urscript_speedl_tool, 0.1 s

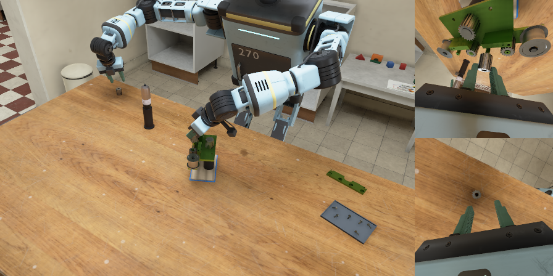R -409 758 1418, 11 92 37, 99 -14 7, 45. L -31 681 908, -44 80 42, -58 11 -81, 26. Base. Camera 861, 2 61 79, 100 -3 0

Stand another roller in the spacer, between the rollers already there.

speedl(in_tool([0.089, -0.024, 0.129, 0.19, 0.15, 0.33]), a=5) # right
rq_move(152) # right
speedl(in_tool([0.000, 0.000, 0.000, 0.00, 0.00, 0.00]), a=5) # left
rq_move(254) # left
set_base([0.000, 0.000, 0.00])
